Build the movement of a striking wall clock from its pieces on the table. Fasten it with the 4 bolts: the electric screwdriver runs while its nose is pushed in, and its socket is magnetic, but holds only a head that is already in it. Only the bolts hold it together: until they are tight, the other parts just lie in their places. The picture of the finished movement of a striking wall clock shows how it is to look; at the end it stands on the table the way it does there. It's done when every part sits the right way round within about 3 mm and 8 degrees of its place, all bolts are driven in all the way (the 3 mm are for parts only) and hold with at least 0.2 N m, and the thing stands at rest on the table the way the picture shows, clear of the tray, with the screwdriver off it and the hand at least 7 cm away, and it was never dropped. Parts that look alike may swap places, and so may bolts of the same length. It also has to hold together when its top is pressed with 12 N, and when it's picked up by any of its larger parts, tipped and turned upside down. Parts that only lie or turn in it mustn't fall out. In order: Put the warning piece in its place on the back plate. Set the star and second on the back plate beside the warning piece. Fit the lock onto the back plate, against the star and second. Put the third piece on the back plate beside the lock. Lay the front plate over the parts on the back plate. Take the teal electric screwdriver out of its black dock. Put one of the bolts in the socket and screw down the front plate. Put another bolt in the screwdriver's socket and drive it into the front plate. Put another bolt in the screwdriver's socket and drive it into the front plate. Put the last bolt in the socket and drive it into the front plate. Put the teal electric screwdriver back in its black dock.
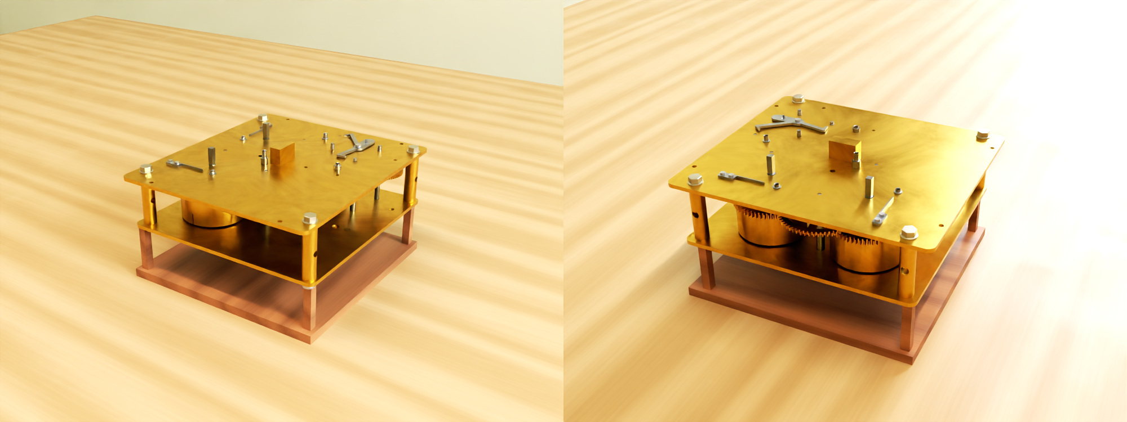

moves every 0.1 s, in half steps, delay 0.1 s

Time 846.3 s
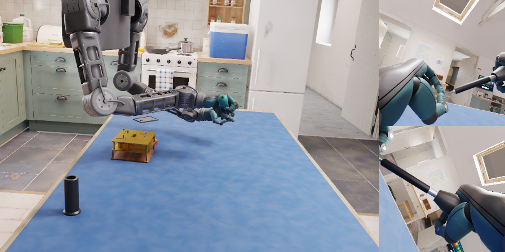C516 R550595616567558454573440531000t513533623i519538620m506542576r490538574e427579575 L548611654543532416420556480000t518460605i520450608m507456565r490458559e427583712

B500502491
B500501492
B500501493
B500501495
B500501496
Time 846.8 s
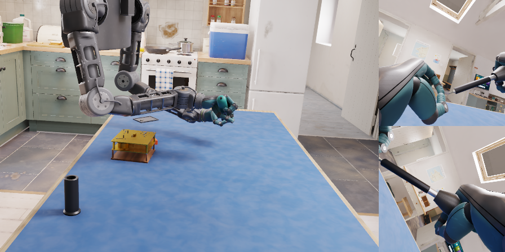C516 R549595612566558452574440529000t513533623i519538620m506542576r490538574e424579575 L548611651541532414419556482000t518460605i520450608m507456565r490458559e429583712

hold
hold
B500500499
B500500498
B500500497
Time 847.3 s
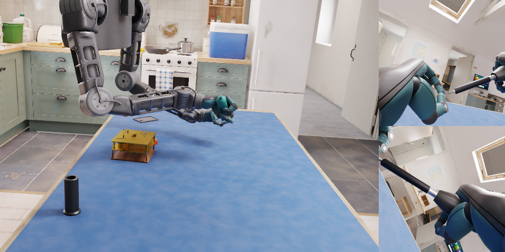C516 R549595611566558452574440528000t513533623i519538620m506542576r490538574e424579575 L549611650540532414419556483000t518460605i520450608m507456565r490458559e430583712

B499500496
B499501494
B500501492
B500501491
B500501490
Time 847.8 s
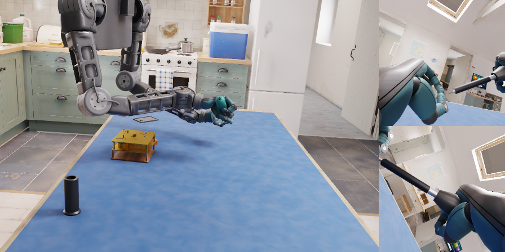C516 R548595609565558451575439527000t513533623i519538620m506542576r490538574e422579575 L548611648538532413419556485000t518460605i520450608m507456565r490458559e431583712

B500502489
B499502488
B499502487
B500502486
B500502485
